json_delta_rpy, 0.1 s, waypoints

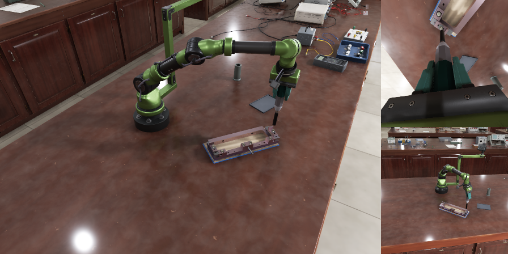R 532 168 988, -3 26 -96, -99 -11 0, 34. Camera 727 -774 1572, -42 65 -63, 85 53 -2

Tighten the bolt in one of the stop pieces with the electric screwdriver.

{"arm": {"position": {"x": 1.3, "y": -2.2, "z": -13.1}, "rotation": {"roll": 0.6, "pitch": -0.6, "yaw": 1.5}, "grip": 0.00}}
